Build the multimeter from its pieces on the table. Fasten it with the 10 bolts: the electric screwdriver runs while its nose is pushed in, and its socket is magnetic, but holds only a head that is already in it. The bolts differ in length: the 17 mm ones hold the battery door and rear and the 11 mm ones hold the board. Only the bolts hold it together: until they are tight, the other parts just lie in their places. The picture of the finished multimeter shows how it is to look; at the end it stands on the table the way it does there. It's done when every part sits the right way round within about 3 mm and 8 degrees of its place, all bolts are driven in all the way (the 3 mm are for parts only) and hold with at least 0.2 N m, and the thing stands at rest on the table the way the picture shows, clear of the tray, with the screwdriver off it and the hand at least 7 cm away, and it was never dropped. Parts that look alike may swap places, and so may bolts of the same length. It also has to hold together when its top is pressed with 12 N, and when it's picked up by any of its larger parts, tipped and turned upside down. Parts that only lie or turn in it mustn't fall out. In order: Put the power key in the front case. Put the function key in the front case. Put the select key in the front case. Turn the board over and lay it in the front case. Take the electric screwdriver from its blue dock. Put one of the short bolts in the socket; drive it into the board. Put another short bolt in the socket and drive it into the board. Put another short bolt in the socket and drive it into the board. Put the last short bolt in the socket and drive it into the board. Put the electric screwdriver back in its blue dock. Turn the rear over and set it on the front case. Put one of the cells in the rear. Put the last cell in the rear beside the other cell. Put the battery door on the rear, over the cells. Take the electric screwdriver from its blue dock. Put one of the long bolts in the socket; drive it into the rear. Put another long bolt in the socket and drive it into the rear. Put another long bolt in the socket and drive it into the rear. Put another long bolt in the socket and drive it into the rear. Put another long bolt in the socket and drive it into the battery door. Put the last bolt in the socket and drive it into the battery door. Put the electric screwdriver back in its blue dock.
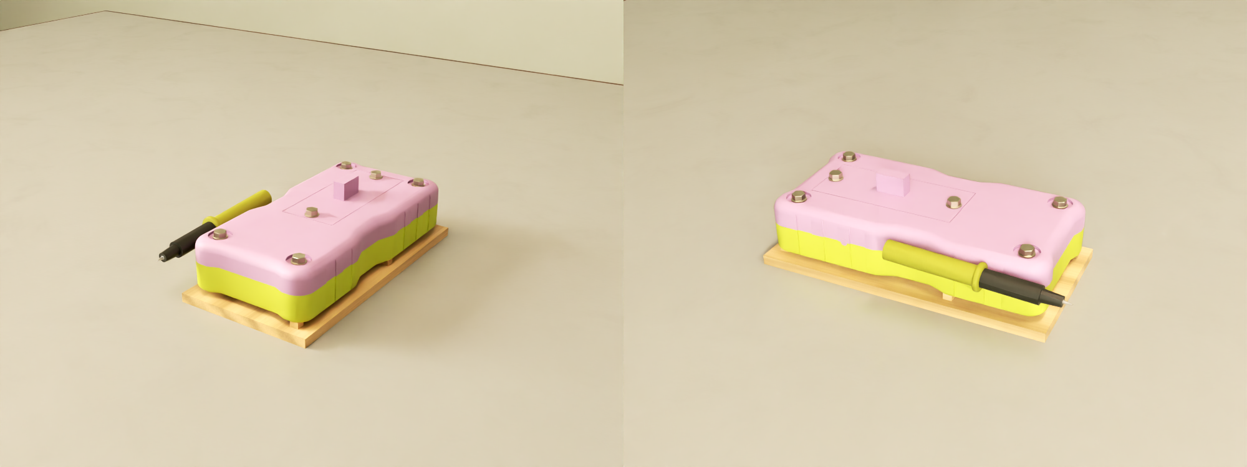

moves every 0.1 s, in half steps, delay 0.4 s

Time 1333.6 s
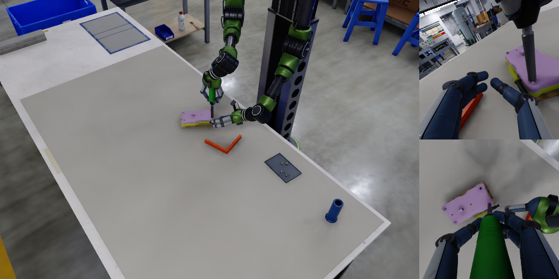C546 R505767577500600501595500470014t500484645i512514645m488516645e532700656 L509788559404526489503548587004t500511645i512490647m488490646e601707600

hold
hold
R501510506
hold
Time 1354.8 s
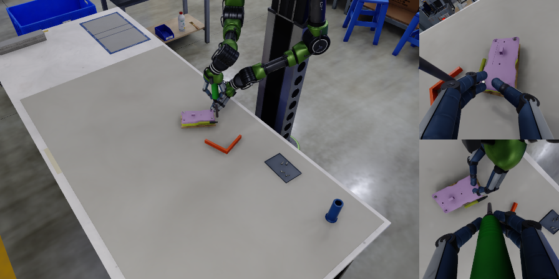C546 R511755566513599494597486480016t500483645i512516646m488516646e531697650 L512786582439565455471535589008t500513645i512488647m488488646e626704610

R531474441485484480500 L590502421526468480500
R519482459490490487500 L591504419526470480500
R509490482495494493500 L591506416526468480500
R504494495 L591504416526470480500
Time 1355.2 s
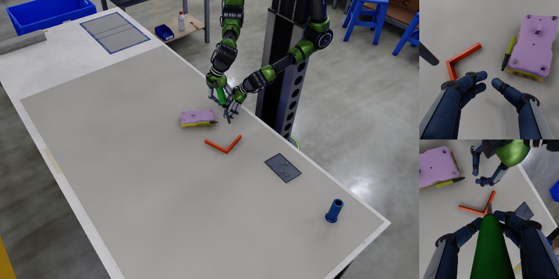C546 R520749550531594487595468497016t500483645i512516646m488516646e530693641 L528787568455579457458524588008t500513645i512488647m488488646e626703619

L594506416524468479500
R500498503498500499500 L594508416526470477500
L594510416527470478500
L592510415527470478500
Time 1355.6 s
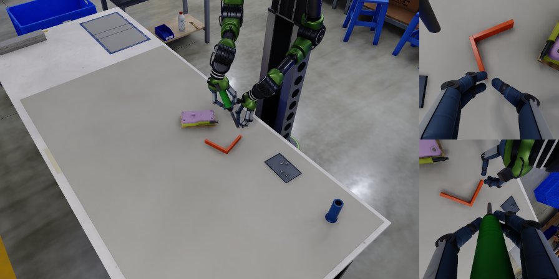C546 R523746543539591484592461504016t500483645i512516646m488516646e529690638 L544788554472589464445516582008t500513645i512488647m488488646e617704623

L590508418527470478500
L589506419526470477500
L589504419527470478500
L587504421526470480500
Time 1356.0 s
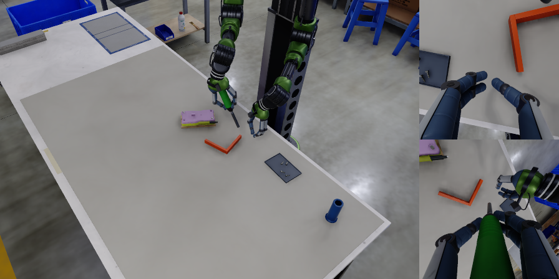C546 R523746543540590484592460505016t500483645i512516646m488516646e529690638 L560790540488596476433510574008t500513645i512488647m488488646e607707614

L582508425523472480500
L572512437521476483500
L552514457515484487500
L531512476509490492500
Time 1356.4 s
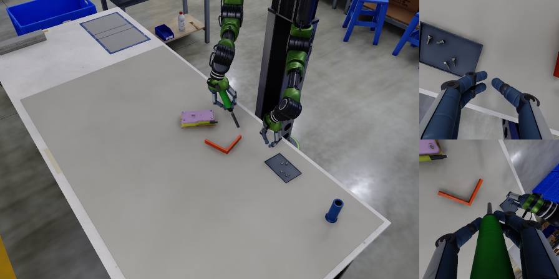C546 R523746543540590484592460505016t500483645i512516646m488516646e529690638 L576792526503600492422508562008t500513645i512488647m488488646e603707598

L513506493
hold
L502498504
hold
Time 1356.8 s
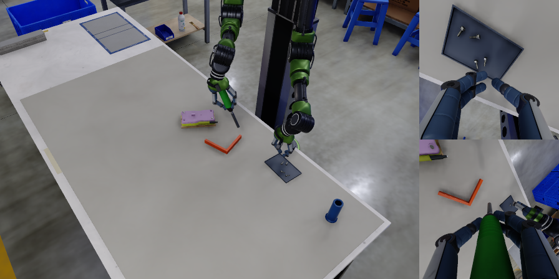C546 R523746542540590484592460505016t500483645i512516646m488516646e529690638 L588794515512599505415508552008t500513645i512488647m488488646e602705583

hold
hold
hold
hold
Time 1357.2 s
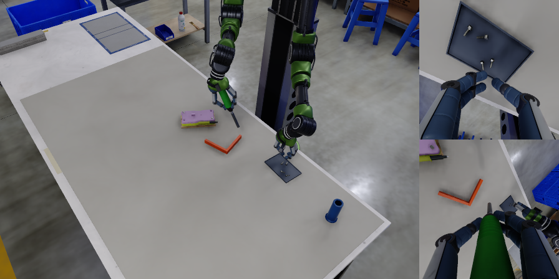C546 R523746543540590484592460505016t500483645i512516646m488516646e529690638 L589795515514599506414509551008t500513645i512488647m488488646e602705582

hold
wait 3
R500496503
hold
hold
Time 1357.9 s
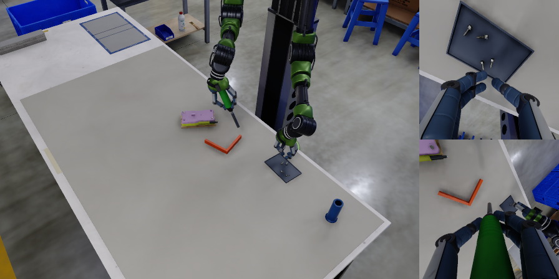C546 R523746543540590484592460505016t500483645i512516646m488516646e529690638 L589795515514599506414509551008t500513645i512488647m488488646e602705582

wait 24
L499492502500498500500
L499486502499492502500
L496484505496478502500
L495488506493462505500
L493496509491446508500
L493504509490436510500
L493508509489432511500
L494510508489432511500
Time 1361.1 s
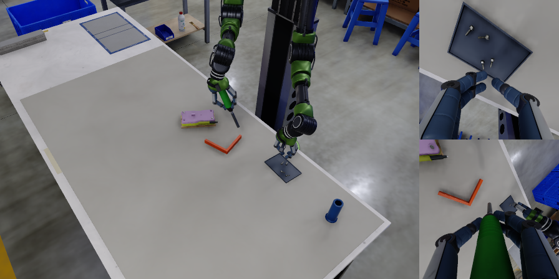C546 R523746542540590484592460505016t500483645i512516646m488516646e529690638 L589793515512599505411509544008t500513645i512488647m488488646e603705586

L494508508491442508500
L495506506492458507500
L496502505495476503500
hold
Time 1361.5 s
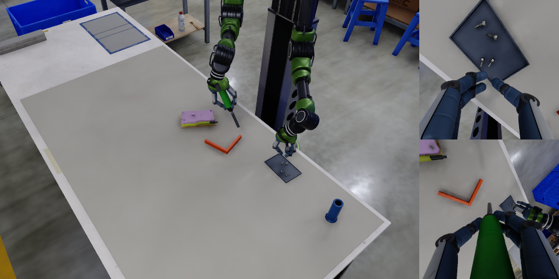C546 R523746543540590484592460505016t500483645i512516646m488516646e529690638 L587794516505600503400505508008t500513645i512488647m488488646e604707595

hold
hold
hold
hold
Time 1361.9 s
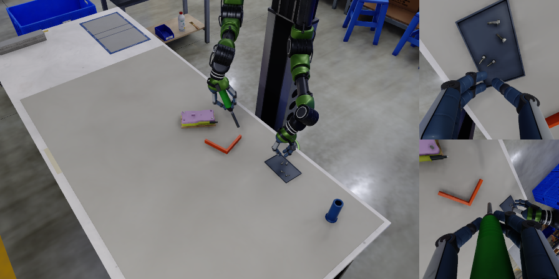C546 R523746543540590484592460505016t500483645i512516646m488516646e529690638 L586795517501600500401501483008t500513645i512488647m488488646e604707600

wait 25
L500496503
L502490501500504500500
Ri500495499 L503486500501512498500
L504482498502526497500
L507486498507542495500
L508494499508556493500
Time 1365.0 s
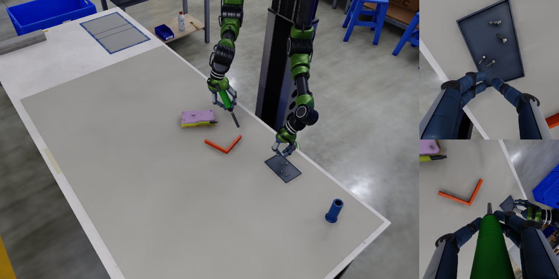C546 R523746543540590484592460505016t500483645i512516646m488516646e529690638 L586795517501600500401501483008t500513645i512488647m488488646e604707600

L508500499509564492500
L510504500507566491500
L510504497509566492500
Ri500495498 L511504499509564492500
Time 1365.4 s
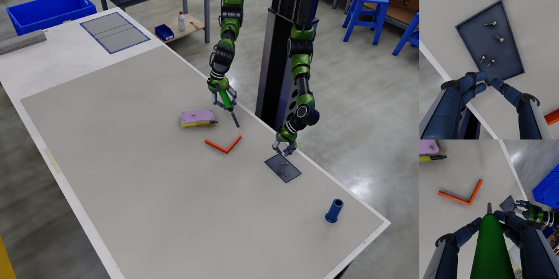C546 R523746543540590484592460505016t500483645i512516646m488516646e529690638 L587793516503600502400503500008t500513645i512488647m488488646e604707595

L510502497508554493500
L507500501505540494500
L503498500502524497500
L502498501501512498500
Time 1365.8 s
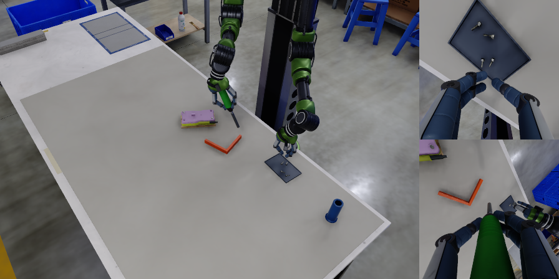C546 R523746542540590484592460505016t500483645i512516646m488516646e529690638 L589794515510599504408507539008t500513645i512488647m488488646e603705586

L500498503
hold
hold
hold
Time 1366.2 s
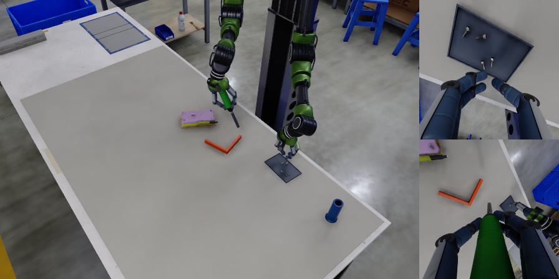C546 R523746542540590484592460505016t500483645i512516646m488516646e529690638 L590794515514599504420508560008t500513645i512488647m488488646e602704582

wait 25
L496502499
L491510493
L487522487
L485534483500502500500
L487536487
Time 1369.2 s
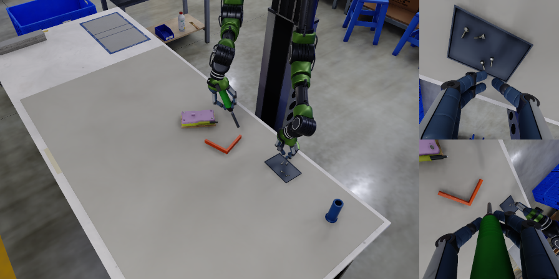C546 R523746543540590484592460505016t500483645i512516646m488516646e529690638 L590795515514599504421508560008t500513645i512488647m488488646e602704581

L491528493
L496516499498500499500
hold
hold
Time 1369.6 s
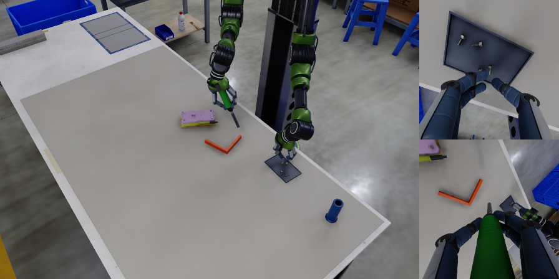C546 R523746543540590484592460505016t500483645i512516646m488516646e529690638 L587800512514599505421508561008t500513645i512488647m488488646e601702575

hold
hold
hold
hold
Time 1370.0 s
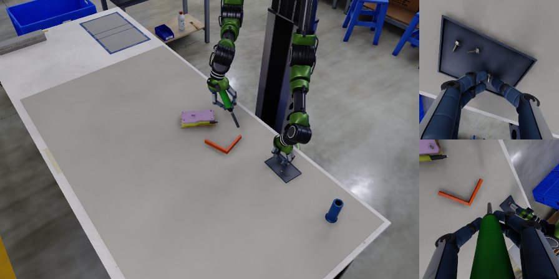C546 R523746543540590484592460505016t500483645i512516646m488516646e529690638 L587802512514599504421509561008t500513645i512488647m488488646e601702573

hold
hold
L500498503
L500500503
L500502503
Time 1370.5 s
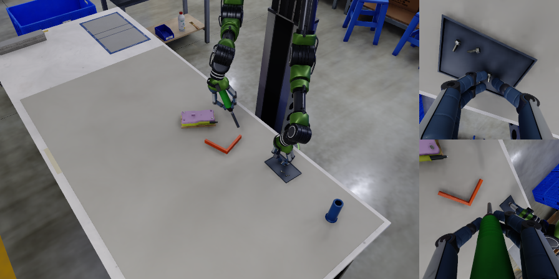C546 R523746543540590484592460505016t500483645i512516646m488516646e529690638 L587802512514599504421509561008t500513645i512488647m488488646e601702573

L502502501
L502502501
L500498503
Rt500509497 L500498503
Lt500501501
hold
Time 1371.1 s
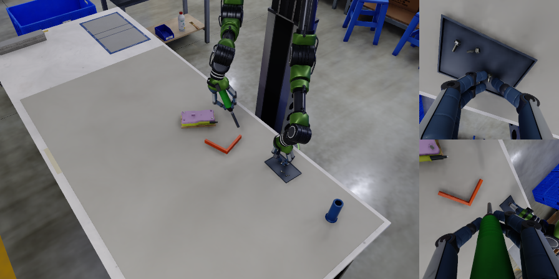C546 R523746543540590484592460505016t500483645i512516646m488516646e529690638 L587802511514599504421509561007t500513645i512488647m488488646e601701572

Rt500510496
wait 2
Rt500510497
L503498502
L505498504
L505500504t500502500
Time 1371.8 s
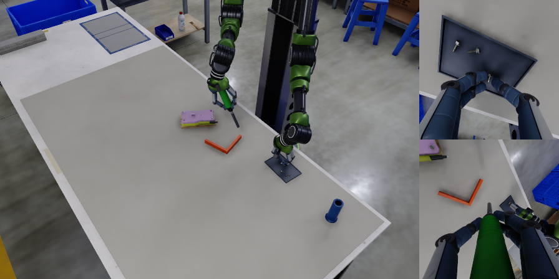C546 R523746543540590484592460505016t500483645i512516646m488516646e529690638 L587802511514599504421509561007t500513646i512488647m488488646e601702572

Lt500498500i500503500m500502500
Lt500495500i500505500m500504500
Rt500510496 L500498503i500506500m500504500
Lt500495500i500506500m500504500
L502498501t500496500m500504500
Lt500498499i500502499m500501500
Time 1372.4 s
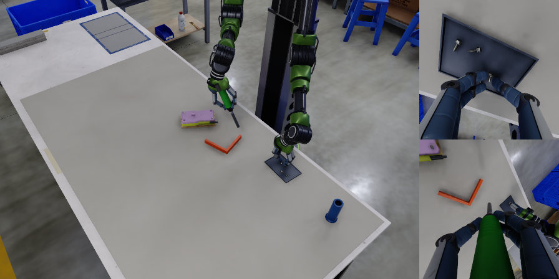C546 R523746543540590484592460505016t500483646i512516646m488516646e529690638 L587802512514599504421509561006t500512645i512490647m488489646e601702573

Lt500492496i500507497m500506498
L500500503t500486493i500511495m500510496
Lt500485492i500512494m500511494
Lt500488494m500510495
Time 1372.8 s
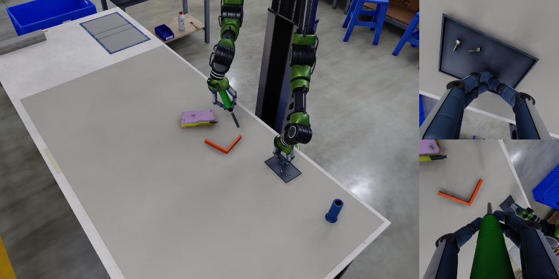C546 R523746543540590484592460505016t500483645i512516646m488516646e529690638 L587802511514599504421509561000t500506646i512495647m488494646e601702573

hold
hold
hold
hold
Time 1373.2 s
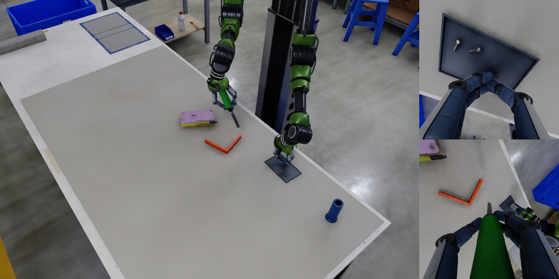C546 R523746543540590484592460505016t500483645i512516646m488516646e529690638 L587803511514599504421509561000t500502643i512499645m488497645e601702572

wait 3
Lt500487493i500511495m500510495
Lt500479486i500517490m500517491
L500494503t500476484i500520488m500520489
L500492503t500476483
L499490504
L499490504
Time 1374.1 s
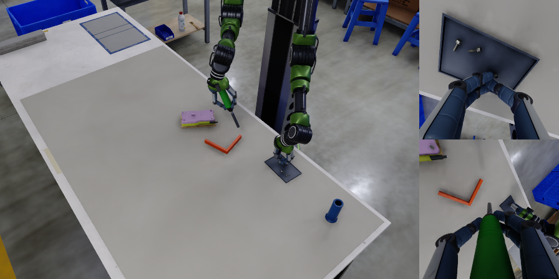C546 R523746543540590484592460505016t500483645i512516646m488516646e529690638 L587803511514599504421509561000t500502643i512499645m488497645e601702572

L500490503
L502492501
L502492501
hold
